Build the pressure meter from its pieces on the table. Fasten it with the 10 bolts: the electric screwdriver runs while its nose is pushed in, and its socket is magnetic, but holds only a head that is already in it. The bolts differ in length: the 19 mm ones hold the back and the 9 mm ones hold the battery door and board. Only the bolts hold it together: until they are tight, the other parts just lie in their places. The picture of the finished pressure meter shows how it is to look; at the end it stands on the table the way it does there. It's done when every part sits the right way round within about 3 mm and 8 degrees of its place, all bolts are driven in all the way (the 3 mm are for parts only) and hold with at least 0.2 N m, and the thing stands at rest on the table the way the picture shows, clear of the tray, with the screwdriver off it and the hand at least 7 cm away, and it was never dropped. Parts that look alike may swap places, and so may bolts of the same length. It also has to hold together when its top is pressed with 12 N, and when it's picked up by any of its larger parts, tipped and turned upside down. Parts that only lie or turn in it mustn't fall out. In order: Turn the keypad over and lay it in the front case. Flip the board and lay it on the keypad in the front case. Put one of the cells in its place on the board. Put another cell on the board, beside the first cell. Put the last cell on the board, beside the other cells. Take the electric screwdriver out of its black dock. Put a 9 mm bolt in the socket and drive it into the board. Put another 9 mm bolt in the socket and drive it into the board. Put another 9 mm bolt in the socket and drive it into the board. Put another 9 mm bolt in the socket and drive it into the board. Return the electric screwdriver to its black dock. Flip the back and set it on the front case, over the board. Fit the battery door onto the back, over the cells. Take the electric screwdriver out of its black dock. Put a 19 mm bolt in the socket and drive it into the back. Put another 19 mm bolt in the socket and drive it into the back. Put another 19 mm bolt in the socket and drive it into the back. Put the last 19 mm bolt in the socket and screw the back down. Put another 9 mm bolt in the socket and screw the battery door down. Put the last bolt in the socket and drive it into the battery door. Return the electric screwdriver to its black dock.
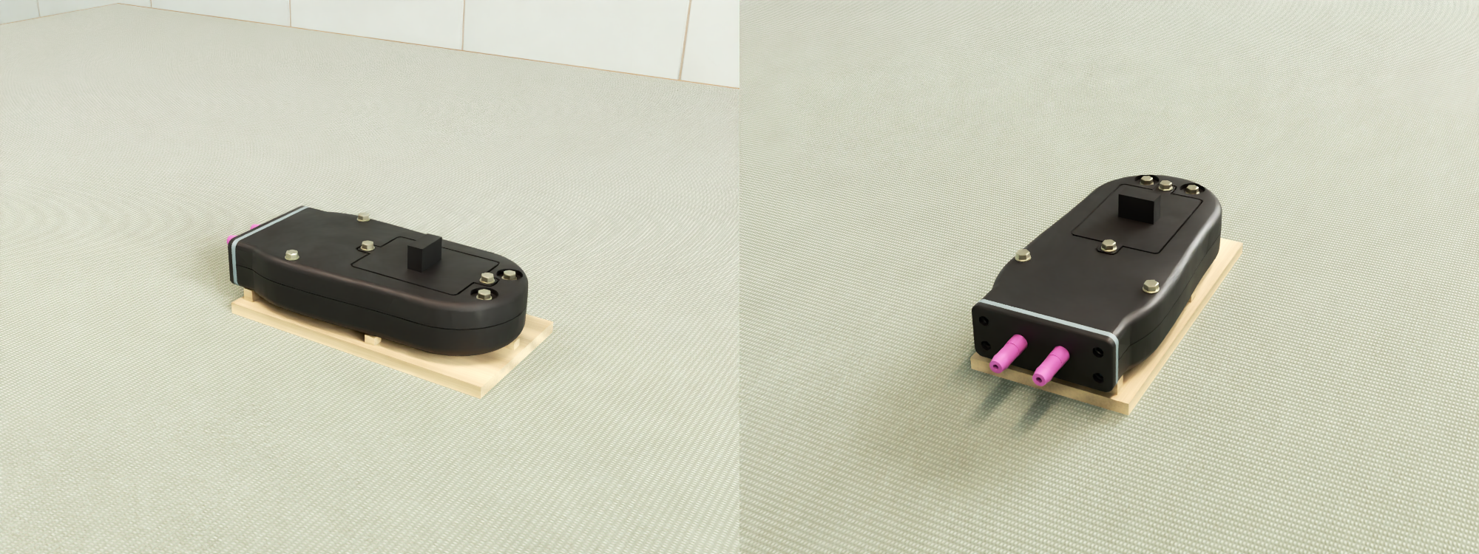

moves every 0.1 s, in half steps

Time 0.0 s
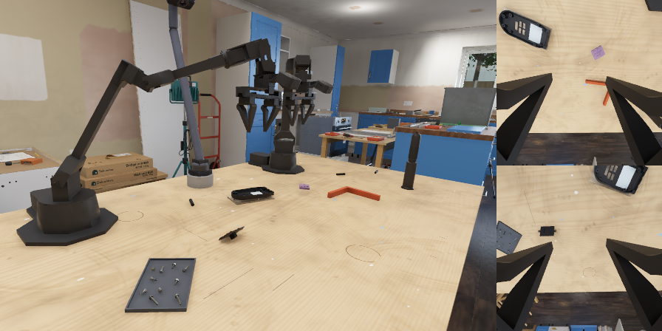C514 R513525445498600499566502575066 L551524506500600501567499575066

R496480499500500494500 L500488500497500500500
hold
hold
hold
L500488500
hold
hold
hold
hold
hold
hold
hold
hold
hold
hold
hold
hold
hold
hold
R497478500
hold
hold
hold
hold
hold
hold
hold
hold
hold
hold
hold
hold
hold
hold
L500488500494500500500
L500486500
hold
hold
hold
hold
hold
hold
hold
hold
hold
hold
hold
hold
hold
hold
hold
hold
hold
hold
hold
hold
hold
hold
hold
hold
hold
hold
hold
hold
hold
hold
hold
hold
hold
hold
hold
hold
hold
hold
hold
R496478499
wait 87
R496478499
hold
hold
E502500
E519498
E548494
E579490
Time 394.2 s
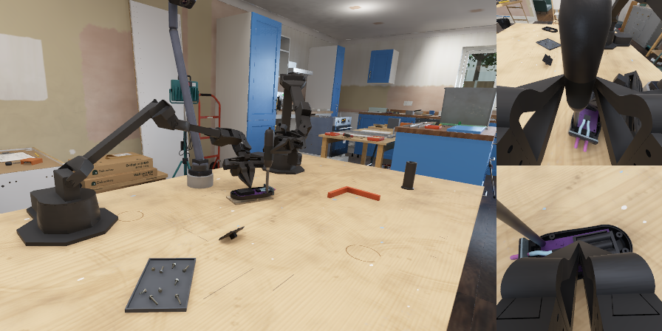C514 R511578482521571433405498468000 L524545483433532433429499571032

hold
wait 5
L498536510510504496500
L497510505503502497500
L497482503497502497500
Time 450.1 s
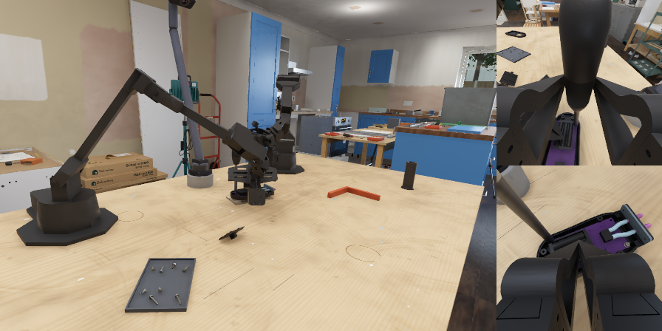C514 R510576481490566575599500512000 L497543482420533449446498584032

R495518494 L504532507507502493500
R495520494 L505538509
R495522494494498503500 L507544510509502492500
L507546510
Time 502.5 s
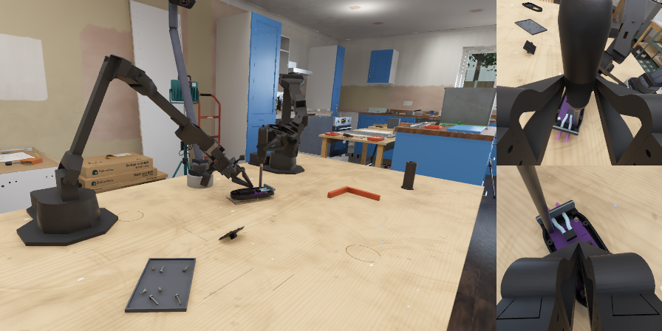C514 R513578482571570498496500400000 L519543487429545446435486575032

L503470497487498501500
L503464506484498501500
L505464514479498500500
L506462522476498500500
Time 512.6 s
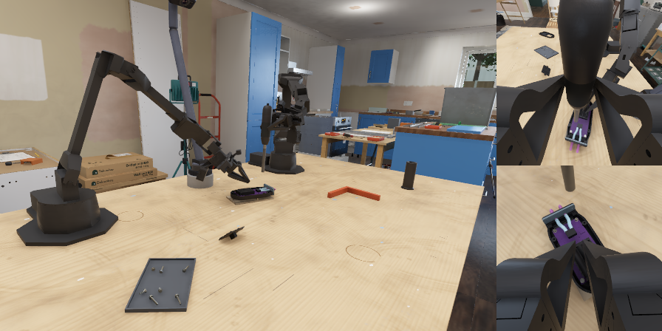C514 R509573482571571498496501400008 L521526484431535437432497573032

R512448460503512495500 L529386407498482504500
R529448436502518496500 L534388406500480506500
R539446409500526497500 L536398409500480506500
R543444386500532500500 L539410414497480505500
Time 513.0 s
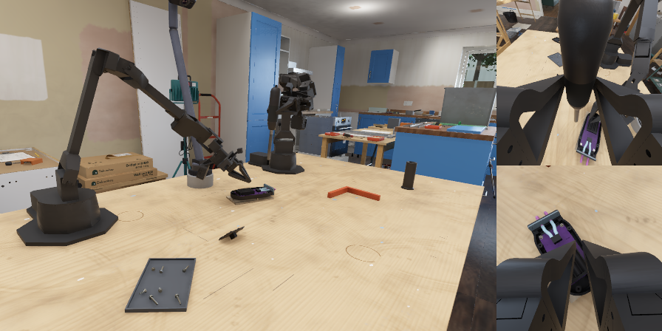C514 R511571474569572491489499401008 L526511469436535431425492566032

R544442372501536501500 L535428428497482505500
R537444365501538501500 L530444444496484504500
R530446363503540503500 L522458462496488504500
R522448365503540503500 L514468477
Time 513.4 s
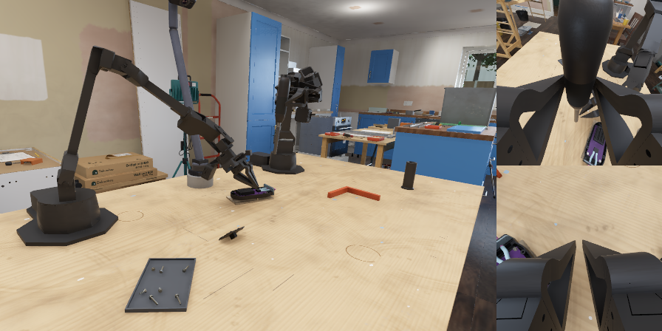C514 R515570453562575477470495405008 L530505459441536427420489559032

R513448368503538506500 L509474486
R506448369505536506500
R500450371505534506500 L503468500
R496452375507534507500 L501460507490498501500
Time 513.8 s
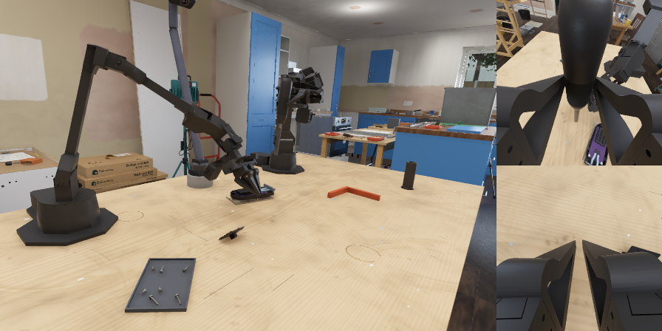C514 R515568433549580466453491412008 L531506458442536427419489558032

R490454378507534507500 L498458510
R485454382508534506500
R478454385511534506500
R475456391511532506500 L497458511
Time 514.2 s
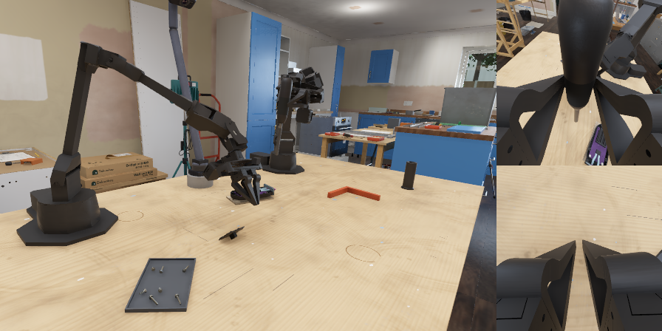C514 R512568417537584461441488420008 L531506457443536426419489558032

R469458393512530508500
R464462393514530509500
R454474391518532514500
R444492389522534518500
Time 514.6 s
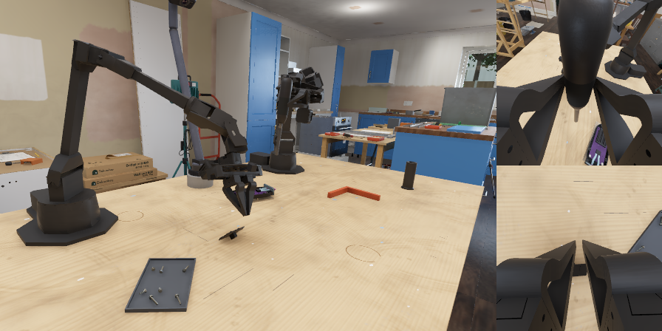C514 R505568399519590462429486431008 L531506457443536426419489558032

R437504390526536520500
R431510396529534520500
R429512403533534519500
R427512412534532518500
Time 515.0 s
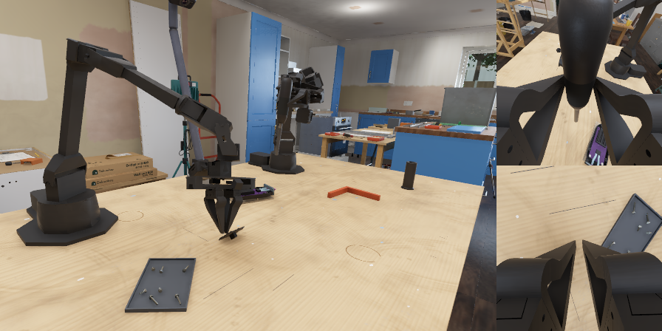C514 R493571383501597474420485442008 L531506457443536426419489558032

R428508419539532514500
R431506425541530509500
R432502430542530505500
R434498435541528501500
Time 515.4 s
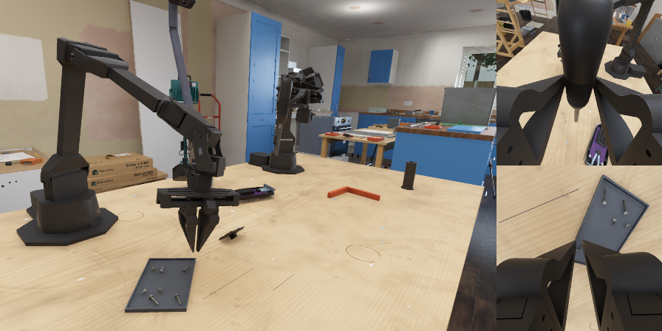C514 R482574372491599496413490452008 L531506458443536426419489558032

R441498443540526497500
R450500450534522493500
R461510462529518493500
R470520476522512494500
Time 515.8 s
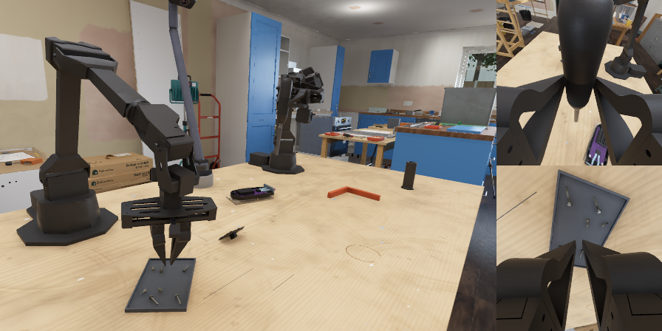C514 R472575364492598517408499462008 L531506458443536426419489558032

R482524486513508496500
R489524494
R496514498
R502498496499502496500
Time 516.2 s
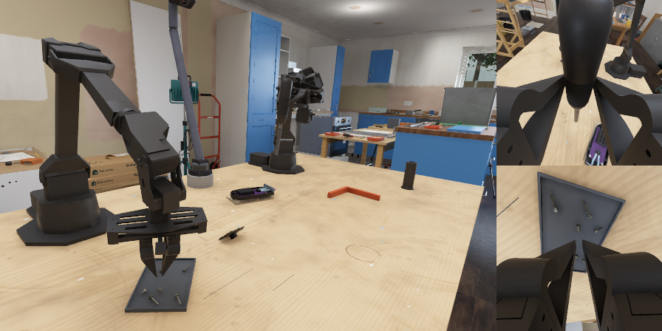C514 R470579363494597523406502465008 L531506458443536426419489558032

R504490496
R504488496496500496500
hold
hold
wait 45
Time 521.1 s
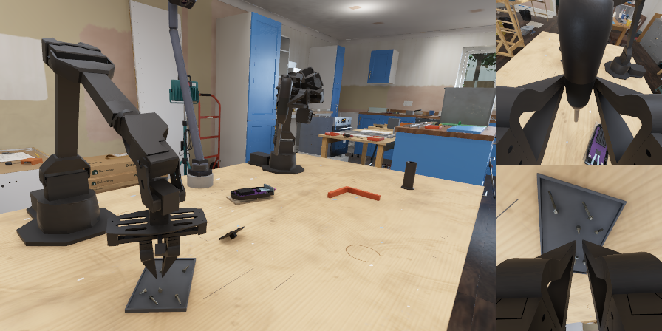C514 R470579362494597522406502465008 L531506458443536426419489558032

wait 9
R503488497497500497500
R501498499499500499500
R501506499
R501514499500500500500
R500522497
R500526497
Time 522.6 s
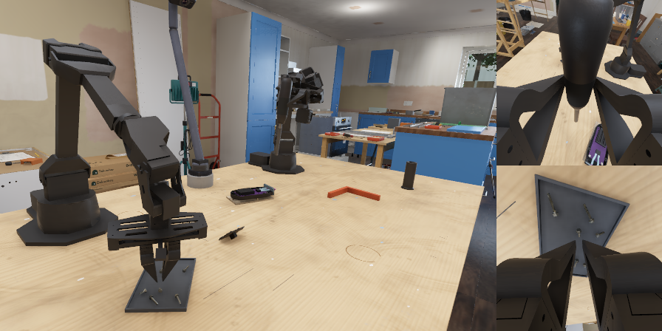C514 R470581362494597522406502465008 L531506458443536426419489558032

R500526497501500499500
R500522497
R500518497
R499512499
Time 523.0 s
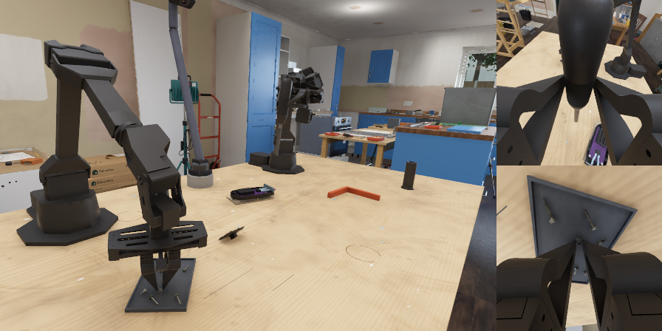C514 R470585362494597523406502465008 L531506458443536426419489558032

R499508499
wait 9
R503494497499500499500
R506482495496500496492
R507476493495500494500
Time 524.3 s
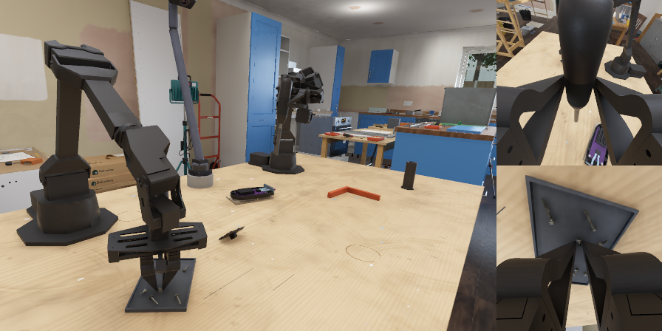C514 R471585362495597523406503465004 L531506458443536426419489558032

hold
hold
hold
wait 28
R507476493
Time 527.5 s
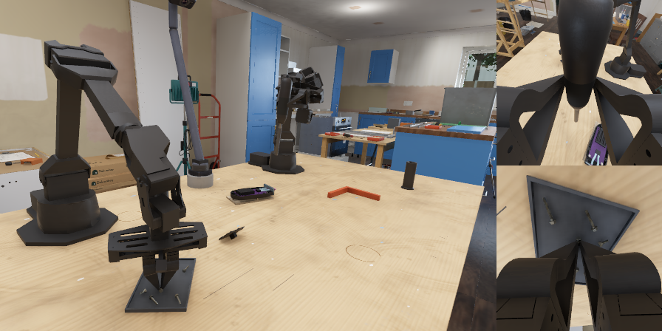C514 R471585362495597523406503465002 L531506458443536426419489558032

R509468492
R510458491493500493500
R512442489
R513420491491498492500
R511400501489498494500
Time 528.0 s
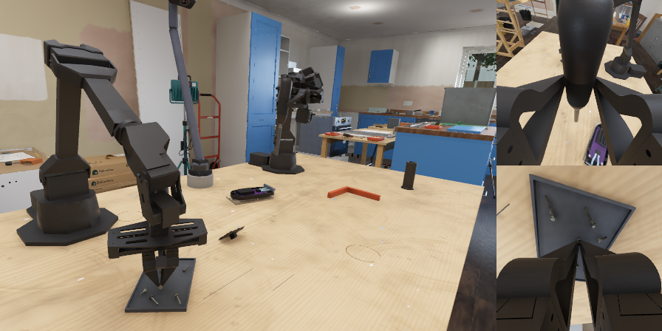C514 R470584362494597523406503465002 L531506458443536426419489558032

R508388515487494498500
R500390543484492506500
R491400567478488514500
R481414592469484520500
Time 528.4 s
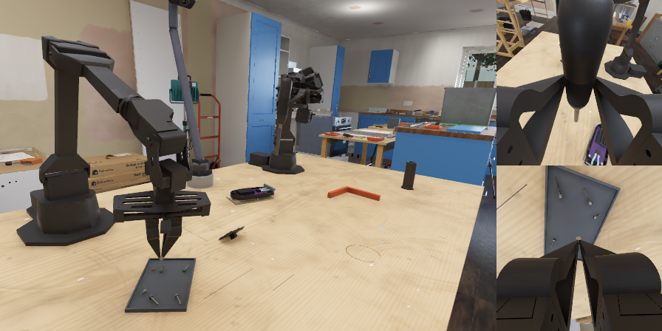C514 R470572366490598519407498463002 L531506458443536426419489558032

R470432607463480522500
R461442607456476520500
R456448598450474516500
R454450587447474510500
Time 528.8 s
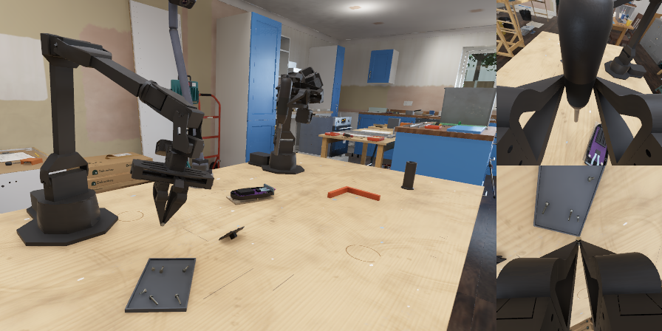C514 R465564383474597496414475456002 L531506458443536426419489558032

R455452575445474504500
R465452563446474497500
R483454553449474491500
R519456545455476486500
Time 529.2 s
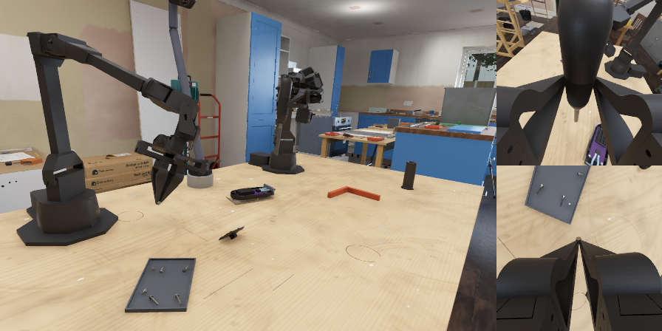C514 R459558393474591467420460455002 L531506458443536426419489558032

R553462541460478482500
R583464541466480480500
R605466543472482477500
R615470550474482477500
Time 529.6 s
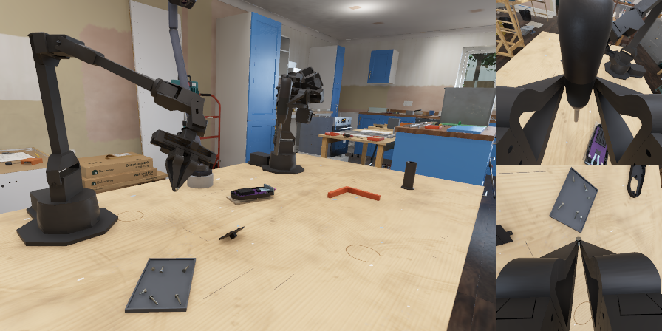C514 R468554400486584448421459454002 L531506458443536426419489558032

R619472558477484477500
R617474567479484476500
R615476574480484472500
R611476583482484471500
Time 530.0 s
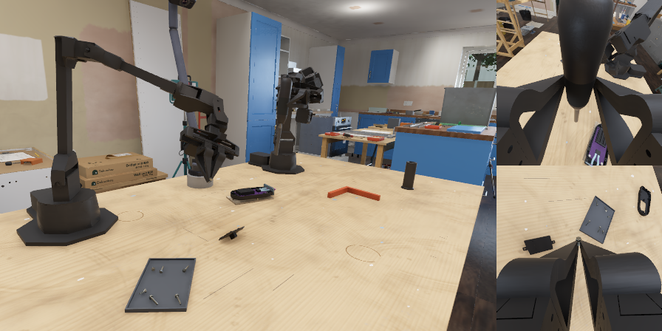C514 R485551409500578438420462453002 L531506458443536426419489558032

R608476591483484469500
R604478598485484468500
R599478605485484468500
R591480611486482467500
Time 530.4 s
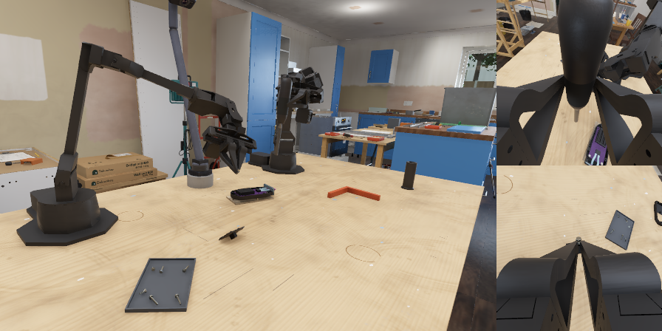C514 R501549423517571432419470449002 L531506458443536426419489558032

R585480620488482465500
R578482626491482465500
R570482633492482464500
R560482637495482464500
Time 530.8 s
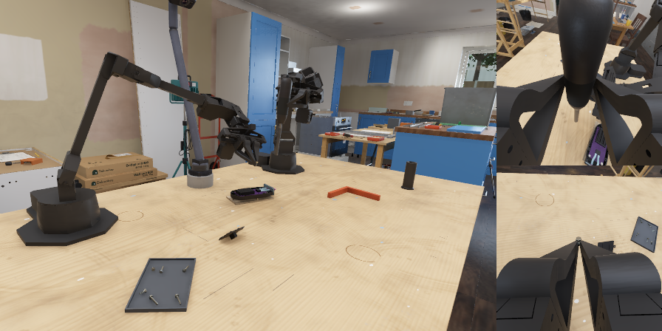C514 R513549441534563430420481443002 L531506458443536426419489558032

R553484640496482463500
R545490634498482464500
R538498624499482466500
R533504597502486472500
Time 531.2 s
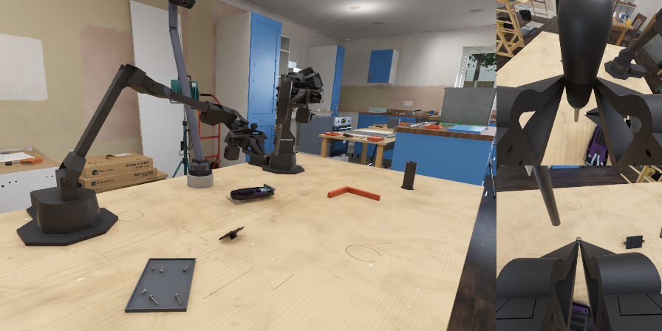C514 R520549461550554433423493436002 L531506458443536426419489558032

R533508567501488477500
R537506529
R541504498
R542498478
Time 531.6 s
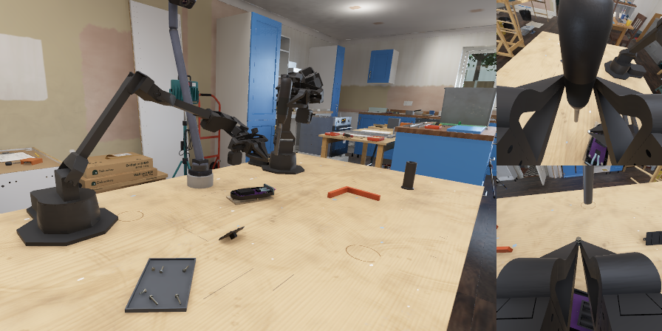C514 R523552468557550435426498433002 L531506458443536426419489558032

R540492470
R534486472
R527484479
R519482488
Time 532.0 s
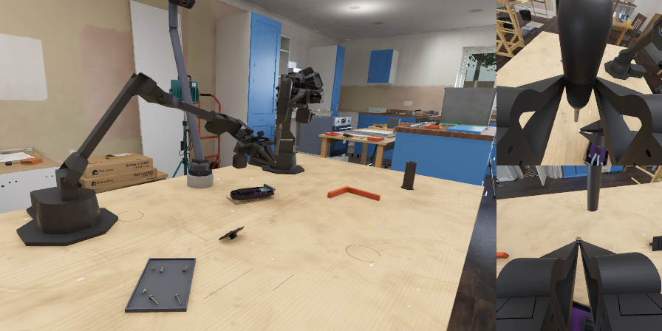C514 R528554464558550435426499433002 L531506458443536426419489558032

hold
R507476499503500495500
R504470502
R504468502505500493500
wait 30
L500466508494500503500
L501478507496500504500
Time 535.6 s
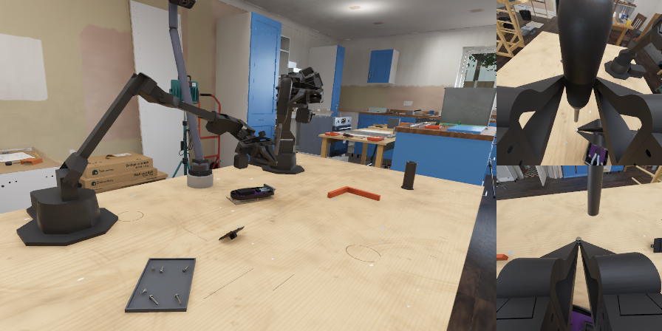C514 R529554463558550436426499433002 L531506458442536426419489558032

L507486507498500504500
L511494506501500507500
L517498507502500509500
L518502508504500510500
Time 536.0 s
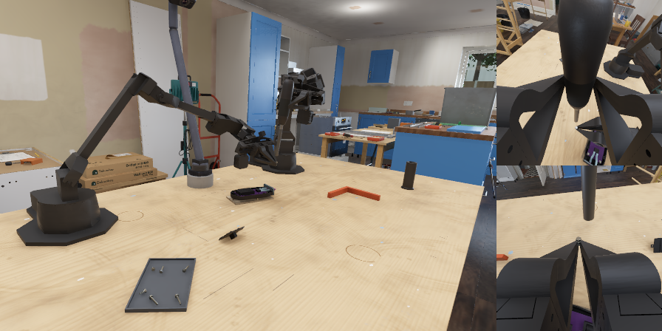C514 R529554463558550436426499433002 L532507458442536427420487558032

L518504508504500510500
L516504509504500510500
L512500508
L508498506501500507500
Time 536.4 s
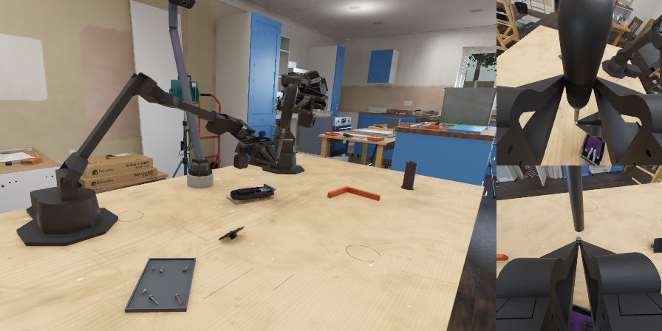C514 R529554463558550436426499433002 L534509459440536428420482557032

L504496504
hold
hold
hold
hold
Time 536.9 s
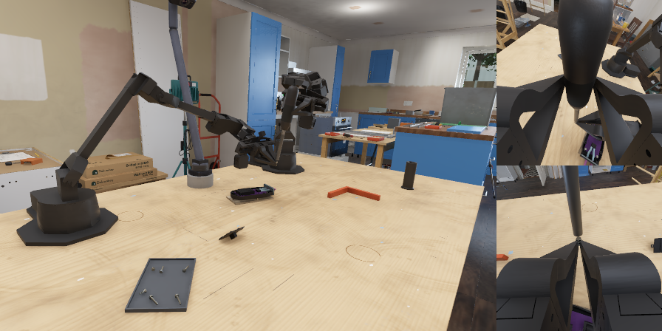C514 R529554463558550436426499433002 L535511459440536429421480557032

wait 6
L503486503
L503490503
L505494503496498504500
L505494503
L504494502
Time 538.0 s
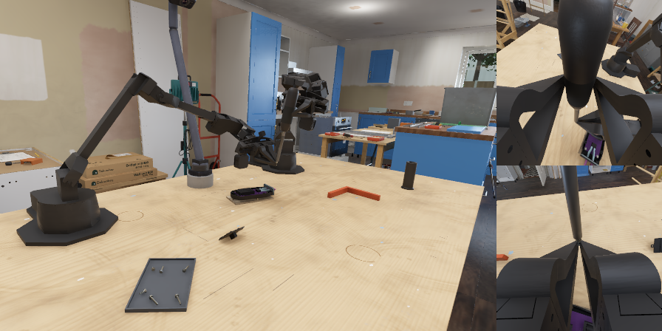C514 R529554463558550436426499433002 L535512460439536429421480558032

R503468500503500492500 L503492500
R503464500 L503492500497498500500
R504462499 L501492501
R506460497500498492500 L499494501499500499500
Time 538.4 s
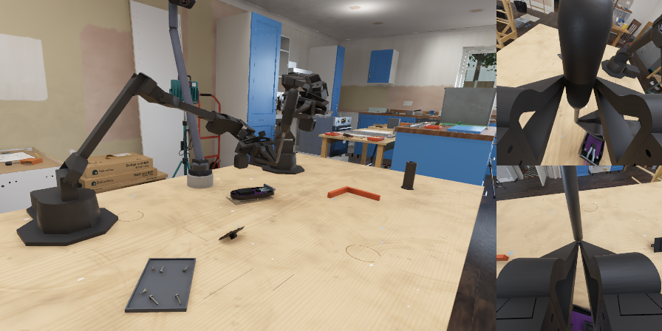C514 R529554463558550436426500433002 L535512460439535429421479557032

R506452495502496490500 L496490501497502500500
R506446492502494487500 L493484501496508498500
R505442490503486489500 L491480502493516501500
R503436489505476488500 L490476504490526501500
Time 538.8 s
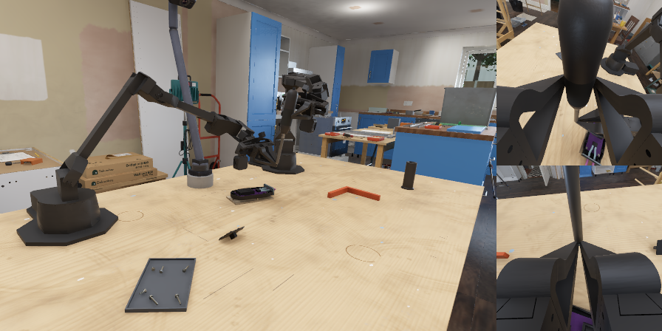C514 R529555463560550438429499430002 L535513460437536431423481561032

R503434489505466485500 L490474504489536502500
R506436489507458483500 L487476504489544502500
R505438490507454483500 L488478505489548502500
R506438492507450483500 L488478505487548504500
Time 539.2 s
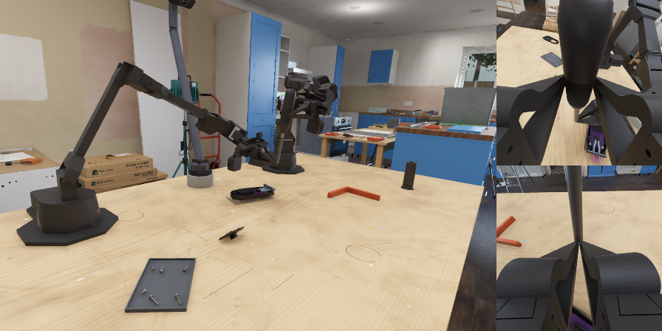C514 R529554463572549451443501418002 L533513460425533443436484575032

R506438492505450485500 L490476507487550504500
R505438493505450485500 L490478507487550504500
R503440495505452485500 L488478508490548504500
R503440495506454486500 L488478508490546504500
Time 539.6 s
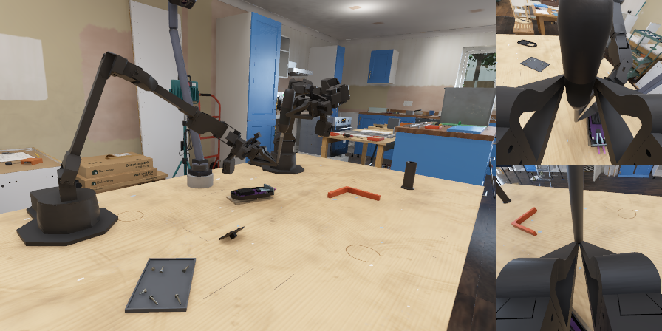C514 R530554462584548474469504405002 L532512461411531466460487591032

R503442495505462488500 L484478509490538501500
R503442495505474488500 L480478510489528497500
R502446493 L475468517488516492500
R502448490 L470454527486510491500
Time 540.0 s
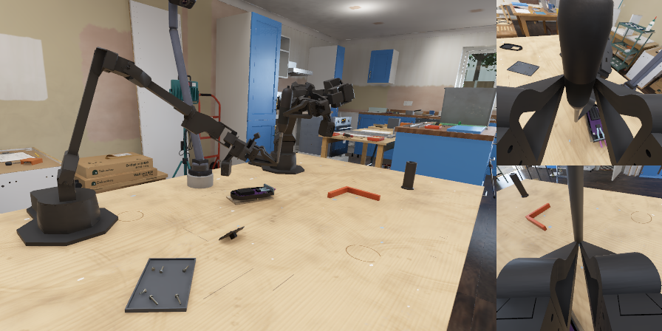C514 R530554462587548487483505402002 L531512462408532477473491596032

R501452486 L472448528488506492500
R502450482503502492500 L477442528
hold
R504452480
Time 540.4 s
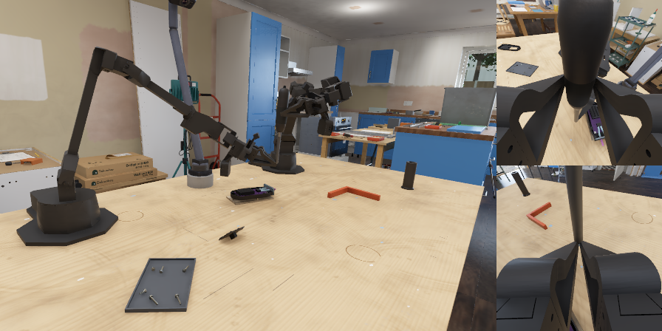C514 R530553462587548488484504401002 L529512463409534478474494596032

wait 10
L487446522
hold
hold
hold
hold
hold
hold
hold
hold
R507454483
R505460490503502492500 L491450516493500501500
R504468499502500493514 L494456511491500502500
R504470502 L495458510
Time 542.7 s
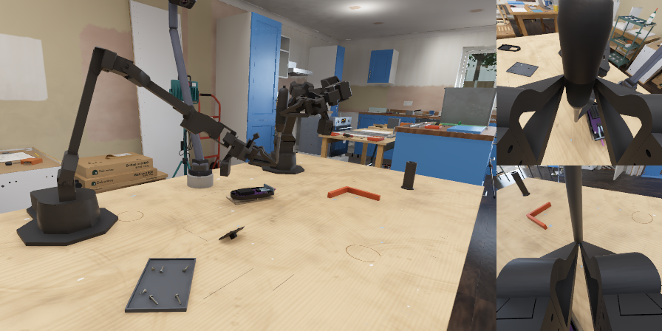C514 R530553462587548488484504401004 L529512463409534478475494597032

hold
hold
R503470503503500495500
hold
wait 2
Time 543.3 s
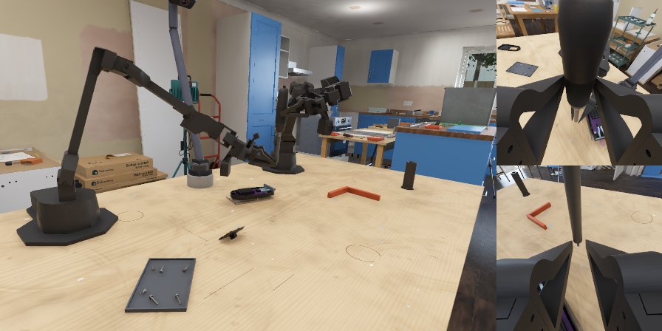C514 R530553462587548488484505401016 L529512463409534478474494597032

hold
hold
hold
hold
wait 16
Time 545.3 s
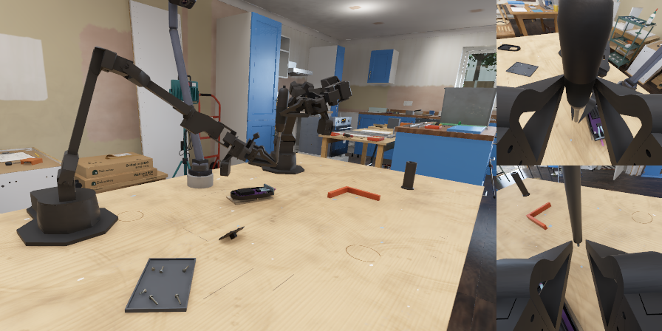C514 R530553462587548488484505401016 L529512463409534478474494597032

hold
hold
hold
hold
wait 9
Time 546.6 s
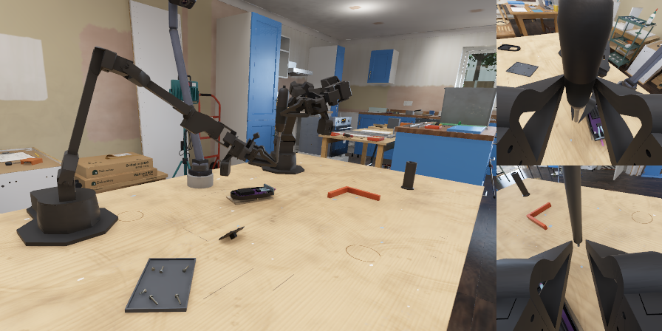C514 R530553462587548488484505401016 L529512463409534478474494597032

hold
hold
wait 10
R499470501 L495458507
R481466503
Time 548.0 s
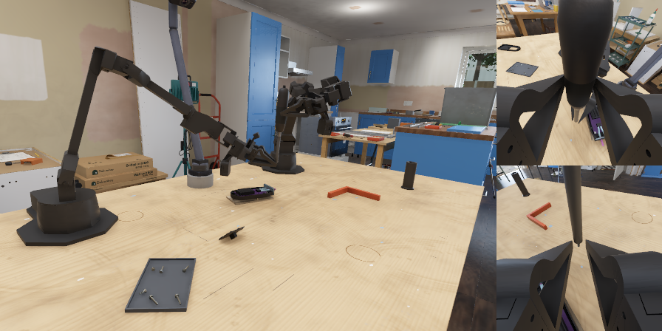C514 R530553462587548488484505401016 L529512463409534478474494597032

R463462504503500492500 L496454504493500501500
R447460504503500492500 L496450504
R446456503505502490484 L494450505
R462456496505508490500 L494458505493502501500
